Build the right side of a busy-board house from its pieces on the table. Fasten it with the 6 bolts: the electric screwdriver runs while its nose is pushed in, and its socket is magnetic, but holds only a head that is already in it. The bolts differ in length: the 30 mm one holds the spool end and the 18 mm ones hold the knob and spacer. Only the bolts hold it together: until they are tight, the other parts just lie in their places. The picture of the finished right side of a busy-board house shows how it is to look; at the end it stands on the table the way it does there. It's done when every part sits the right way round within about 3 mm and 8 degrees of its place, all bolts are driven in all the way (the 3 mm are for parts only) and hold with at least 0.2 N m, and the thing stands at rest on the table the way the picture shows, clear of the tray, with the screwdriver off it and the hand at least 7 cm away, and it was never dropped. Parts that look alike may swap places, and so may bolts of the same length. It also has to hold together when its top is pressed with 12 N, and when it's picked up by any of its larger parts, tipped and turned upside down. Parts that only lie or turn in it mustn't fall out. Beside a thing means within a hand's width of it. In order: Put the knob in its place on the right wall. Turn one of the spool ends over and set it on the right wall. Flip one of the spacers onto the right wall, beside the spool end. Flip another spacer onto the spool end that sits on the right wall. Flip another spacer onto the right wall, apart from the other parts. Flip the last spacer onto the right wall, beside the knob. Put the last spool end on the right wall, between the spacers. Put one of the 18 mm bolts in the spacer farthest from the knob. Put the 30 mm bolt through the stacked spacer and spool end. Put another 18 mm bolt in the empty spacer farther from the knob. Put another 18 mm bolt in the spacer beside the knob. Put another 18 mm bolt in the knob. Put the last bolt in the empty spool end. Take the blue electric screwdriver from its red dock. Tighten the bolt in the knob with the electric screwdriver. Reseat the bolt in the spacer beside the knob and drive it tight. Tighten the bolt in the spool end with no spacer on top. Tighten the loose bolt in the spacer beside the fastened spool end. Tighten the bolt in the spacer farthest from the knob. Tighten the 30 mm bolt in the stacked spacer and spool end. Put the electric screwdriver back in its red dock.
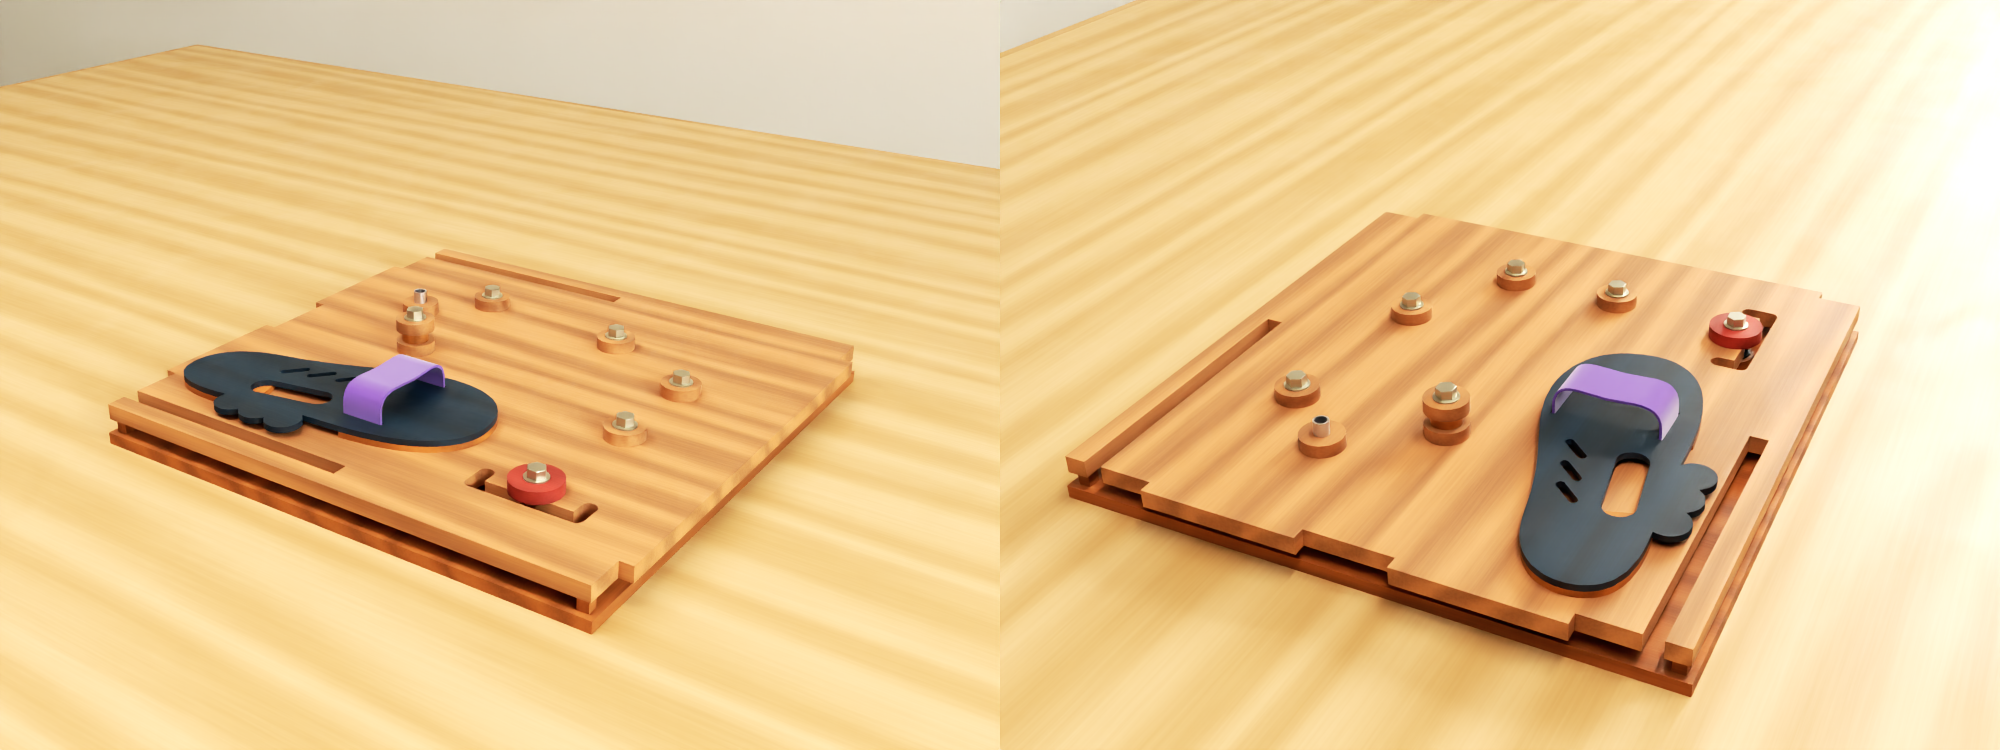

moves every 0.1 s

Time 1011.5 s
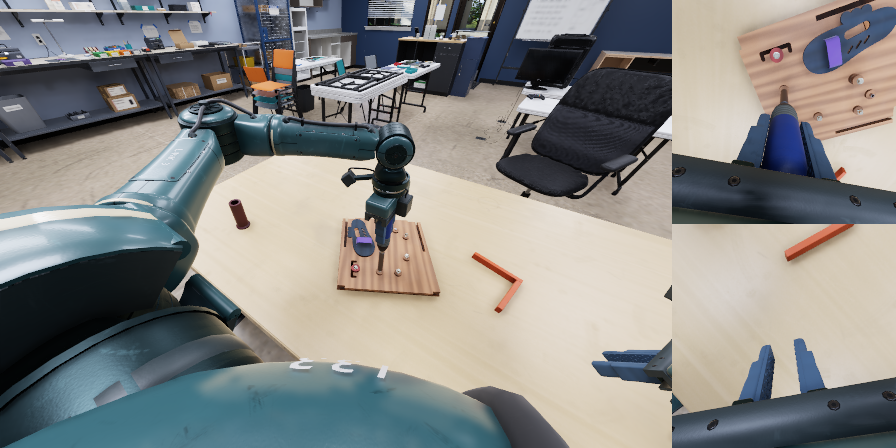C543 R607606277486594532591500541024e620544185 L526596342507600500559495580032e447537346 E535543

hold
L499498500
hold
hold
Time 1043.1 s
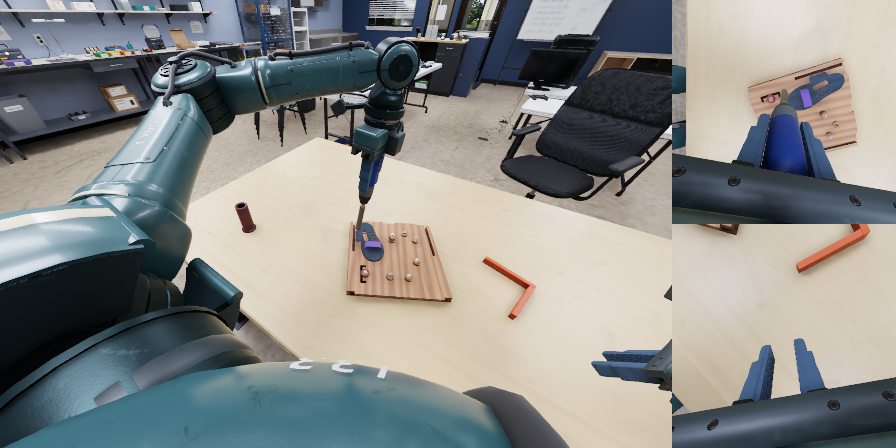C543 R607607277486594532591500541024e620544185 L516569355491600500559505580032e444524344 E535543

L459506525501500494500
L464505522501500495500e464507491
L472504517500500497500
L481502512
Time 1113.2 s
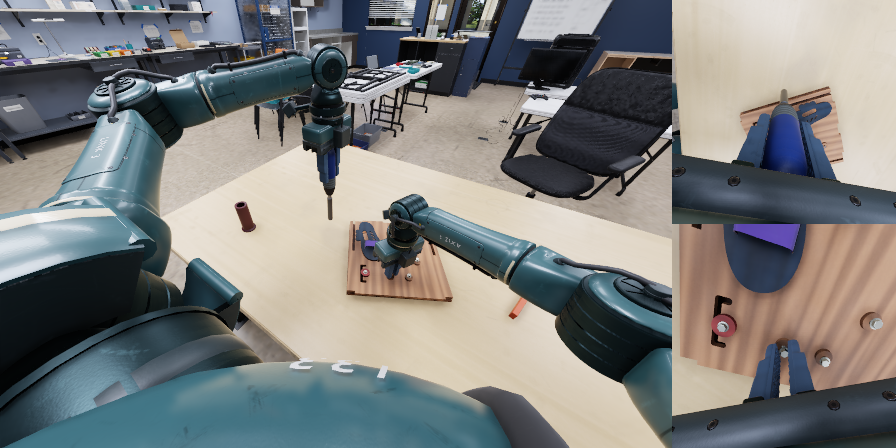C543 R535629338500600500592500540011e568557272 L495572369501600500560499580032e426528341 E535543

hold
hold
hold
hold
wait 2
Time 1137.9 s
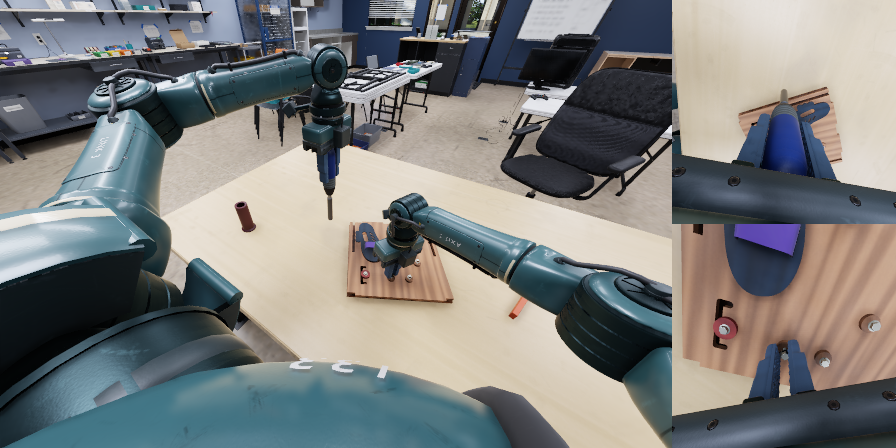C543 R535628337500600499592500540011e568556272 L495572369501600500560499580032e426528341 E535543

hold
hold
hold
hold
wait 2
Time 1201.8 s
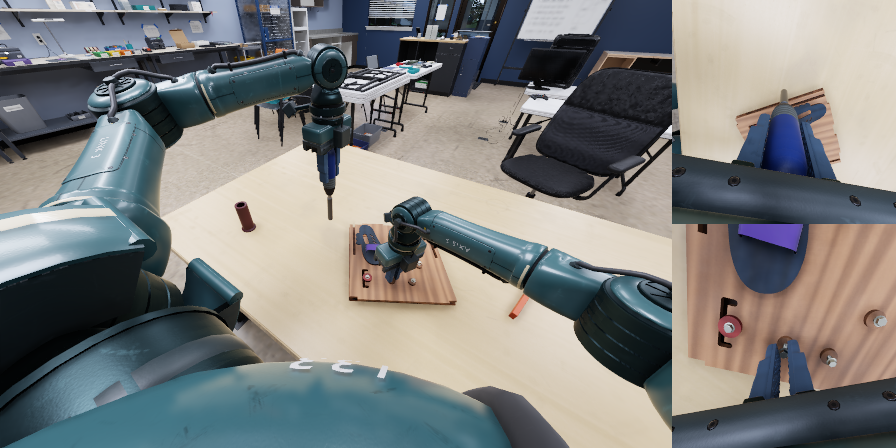C543 R535628334499600500592501540010e572556271 L495572369501600500560499580032e426528341 E535543

R500500500498500505500
R500500500498500507500
R500500500498500507500
hold
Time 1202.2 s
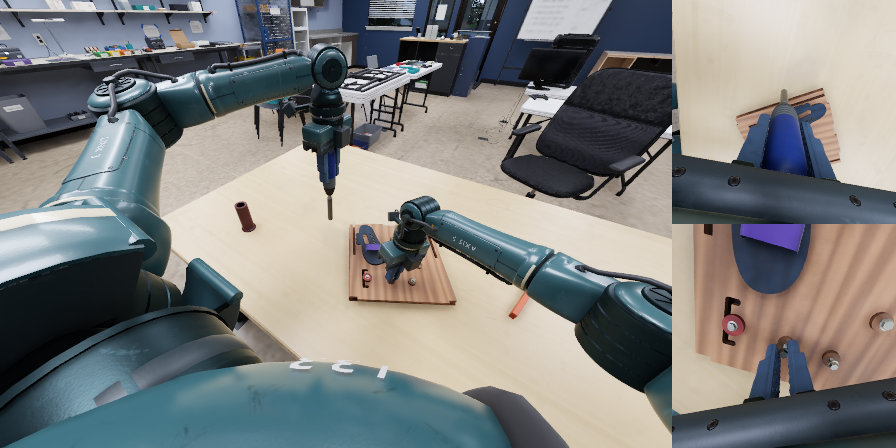C543 R534628334490599497591510540010e573558270 L495572369501600500560499580032e426528341 E535543

R500500500499500501500
hold
hold
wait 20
R500500499
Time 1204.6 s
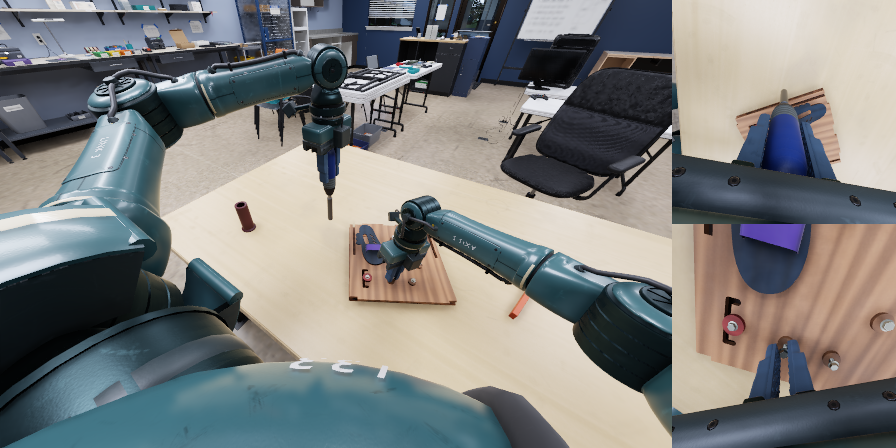C543 R534628334489599496591511540010e573558270 L495572369501600500560499580032e426528341 E535543

R500501499
hold
hold
R500501500
hold
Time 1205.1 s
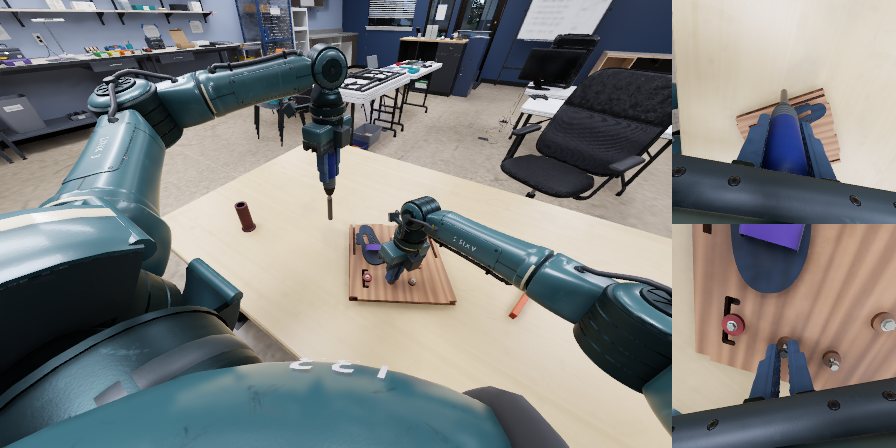C543 R534628334489599496591511540010e573558270 L495572369501600500560499580032e426528341 E535543

R500501500
hold
R500501499
R500501499
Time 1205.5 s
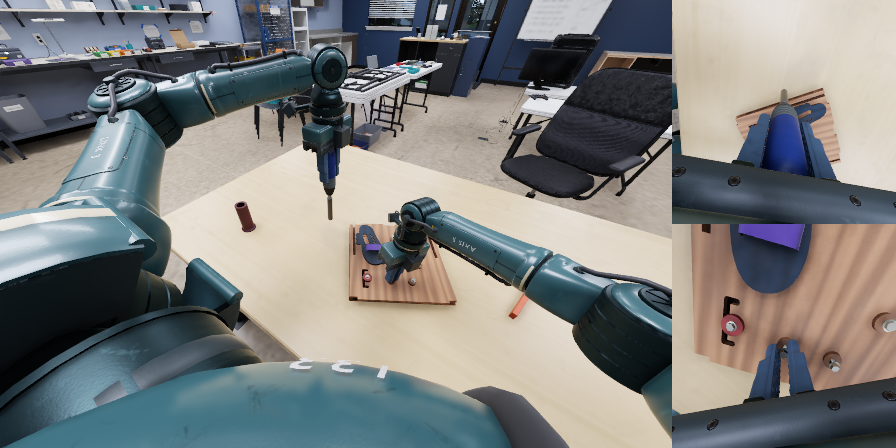C543 R534629334489599496591511540010e573558270 L495572369501600500560499580032e426528341 E535543

R500501500
R500501500
R500501500
hold
hold
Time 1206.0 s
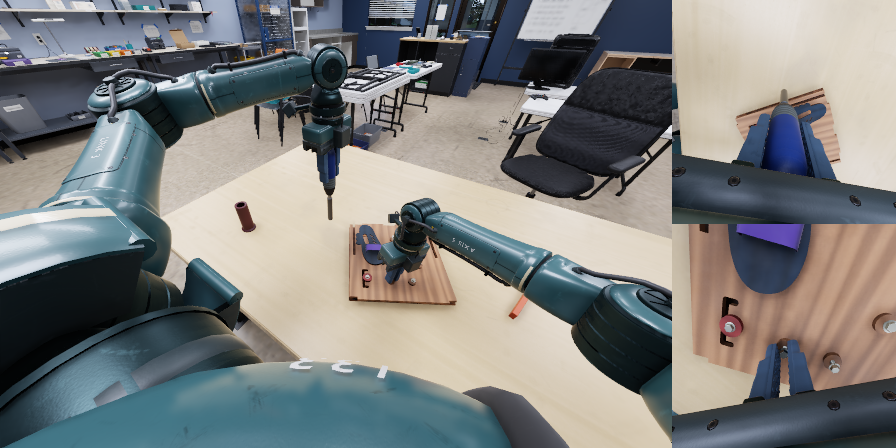C543 R534629334489599496591511540010e573559270 L495572369501600500560499580032e426528341 E535543

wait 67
R500501500
hold
hold
hold
hold
R500499499
hold
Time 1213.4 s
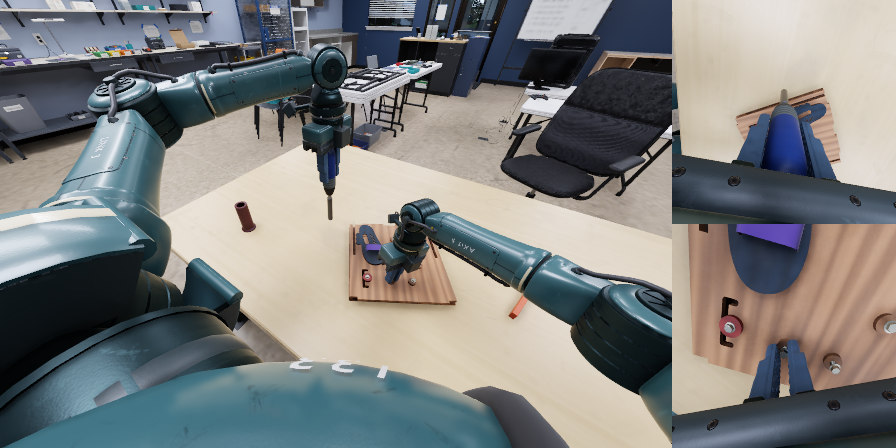C543 R534629334489599496591511540010e573559270 L495572369501600500560499580032e426528341 E535543

R500500500500500500514
R500500500500500500511
hold
R500500500
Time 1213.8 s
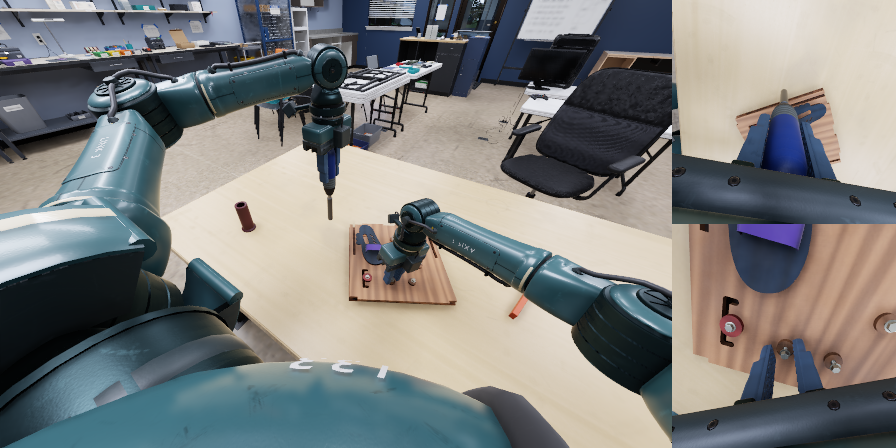C543 R534629334489599496591511540021e573559270 L495572369501600500560499580032e426528341 E535543

hold
hold
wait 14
R500499500
R500495500
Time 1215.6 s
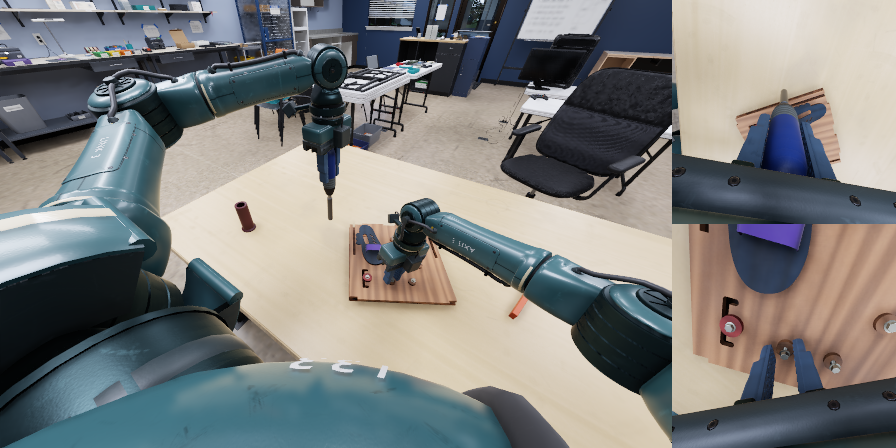C543 R534629334489599496591511540021e573559270 L495572369501600500560499580032e426528341 E535543

R501489500
R501484499
R500481499
R499484500
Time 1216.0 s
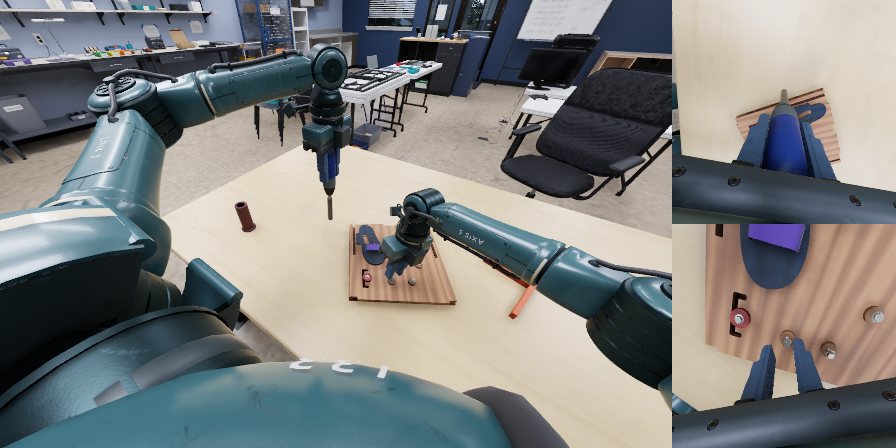C543 R534623334489599496591511540021e575556270 L495572369501600500560499580032e426528341 E535543

R500489501
R500494500
R500496500
hold
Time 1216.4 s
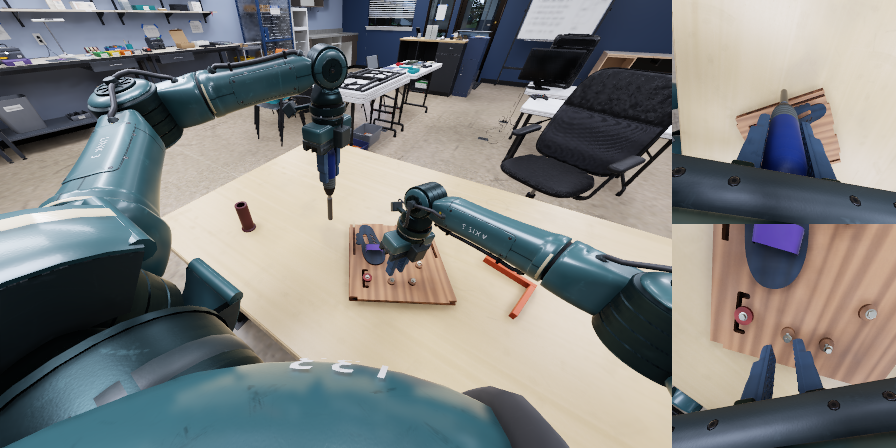C543 R535619334489599496591511540021e575554270 L495572369501600500560499580032e426528341 E535543

hold
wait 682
R501499499 L501500499
R506495495 L507502493501502500500
R513491490 L515505486502506501500
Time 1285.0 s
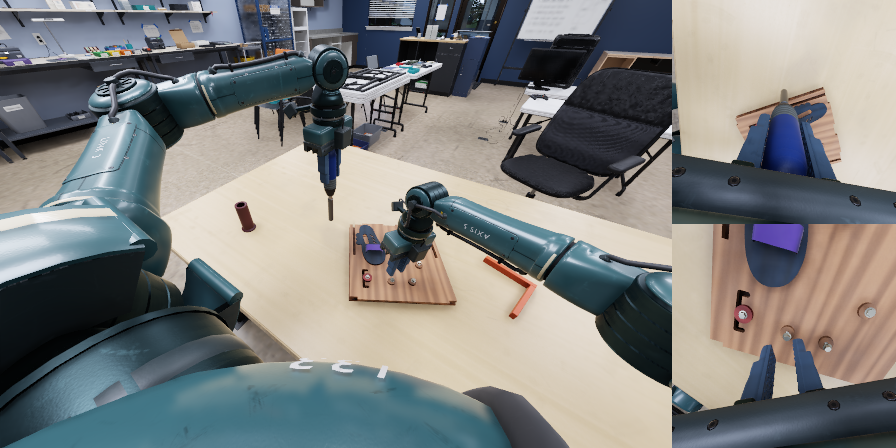C543 R536619333490599496591511540021e577553270 L496572367501600501560499580032e426528341 E535543

R526490481 L524508477503511501500
R536491473500500499500 L530511472503514501500
R540493469 L531511471504516502500e522496506
R540495468501500499500 L529510473504517502500
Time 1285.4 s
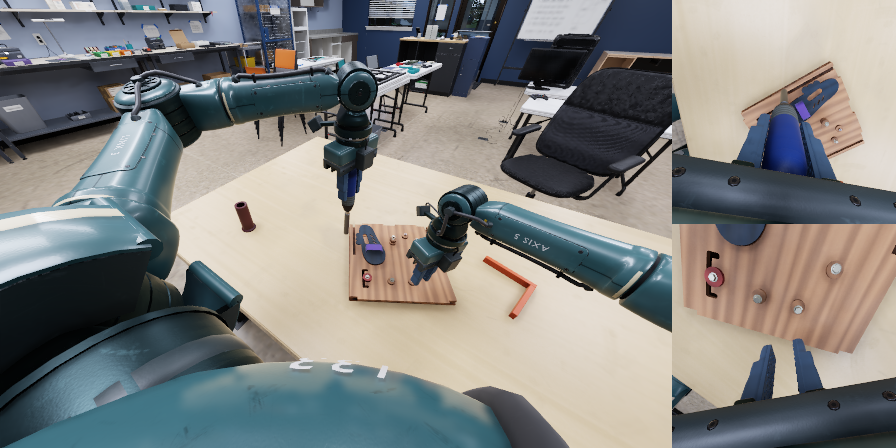C543 R549615322491600497591510540021e592550260 L507577356499600506575496566032e434528343 E535543

R541495467501500498500 L527509474504518502500
R542494467500500498500 L527509473504518502500
R542494468500500498500 L527509474504518503500
R543495467500500498500 L529510474504518503500
